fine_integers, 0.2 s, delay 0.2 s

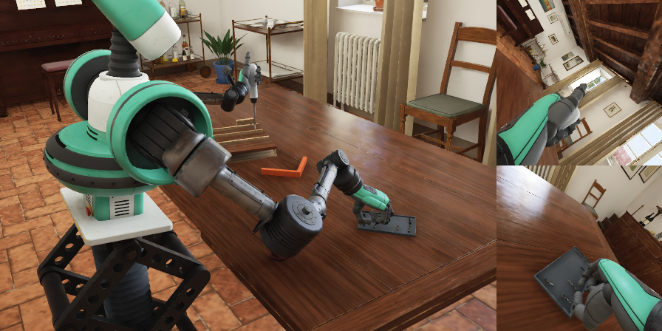R 593 -230 11, 4 -2 -100, 82 -56 5, 2, tips 18 35 106, 18 60 108, 7 43 75, -10 40 66, -21 39 60. L 712 482 293, 95 -17 25, -14 -98 -11, 0, tips 68 -94 79, 21 -36 78, 5 -29 67, -11 -27 63, -27 -33 69. Base. Camera -230 -1033 706, 44 79 -41, 86 -50 -4
59256,-23001,1141,27402,14461,431,180,1774,3469,10649,1836,5954,10752,658,4344,7464,-981,4028,6615,-2118,3888,5962,71228,48219,29269,18721,-2656,24449,0,6835,-9414,7883,2099,-3566,7778,493,-2911,6679,-1129,-2715,6298,-2665,-3265,6859,0,0,0

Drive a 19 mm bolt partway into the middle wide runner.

59233,-23017,1160,27402,14462,439,164,1767,3445,10685,1800,5935,10782,656,4344,7474,-982,4032,6659,-2094,3918,5976,71215,47861,29162,18781,-2675,24409,0,6444,-9537,8049,2198,-3651,7292,492,-3141,6045,-1085,-2964,5907,-2685,-3324,6538,2,-12,0
